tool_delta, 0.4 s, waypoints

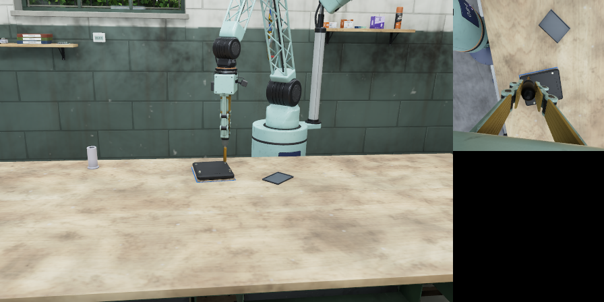R 2 411 1634, 0 100 0, -15 0 -99, 33. Base. Camera 580, 0 29 96, 100 -2 0

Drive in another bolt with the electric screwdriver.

R502499507500500500488 B500499500
